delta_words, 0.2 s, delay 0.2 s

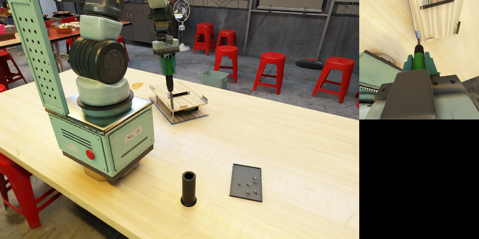R -48 339 955, 8 99 -10, 90 -3 43, 30. Camera 579, 0 51 86, 100 1 0

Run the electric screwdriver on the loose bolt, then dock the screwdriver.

R up 3 tipaway 1 close 30
